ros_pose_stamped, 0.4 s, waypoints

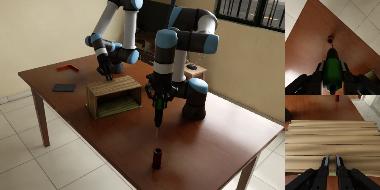R 390 -34 943, 14 70 -70, 98 -19 0, 14. L 561 572 1104, 0 -1 -100, 62 -78 1, 33. Camera 1223 1163 1638, -60 -63 -49, -74 67 4
right_pose: {position: {x: 0.3895, y: -0.0345, z: 0.9427}, orientation: {x: -0.713, y: -0.586, z: -0.298, w: 0.244}}
right_gripper: {position: 0.0141}
left_pose: {position: {x: 0.5615, y: 0.5721, z: 1.1040}, orientation: {x: 0.945, y: 0.328, z: -0.004, w: 0.004}}
left_gripper: {position: 0.0327}

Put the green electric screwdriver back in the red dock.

right_pose: {position: {x: 0.3894, y: -0.0341, z: 0.9407}, orientation: {x: -0.714, y: -0.586, z: -0.296, w: 0.243}}
left_pose: {position: {x: 0.5630, y: 0.5906, z: 1.0768}, orientation: {x: 0.940, y: 0.340, z: -0.004, w: 0.004}}
left_gripper: {position: 0.0229}
